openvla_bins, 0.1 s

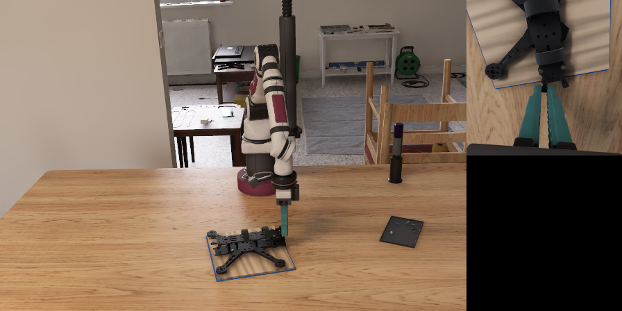R 143 207 1484, 6 92 38, 10 -39 92, 8. Camera 830, -6 -92 -38

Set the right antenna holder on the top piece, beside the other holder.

128 128 128 128 128 128 1
